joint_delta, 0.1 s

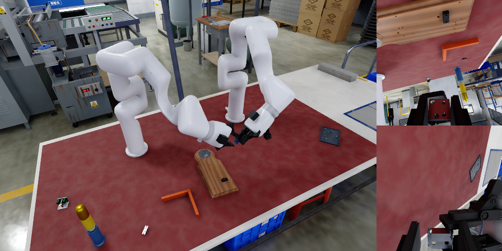R joints 27 2 6 131 77 43 -30, 434 47 207, 0 80 -60, -8 60 80, 38. L joints 13 -6 -2 139 66 58 42, 446 97 205, 1 -79 -61, 96 -16 21, 23. Camera 1057 -404 858, -74 30 -60, 41 91 -6

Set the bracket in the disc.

R500498500501502500496476 L500500500500500500500489
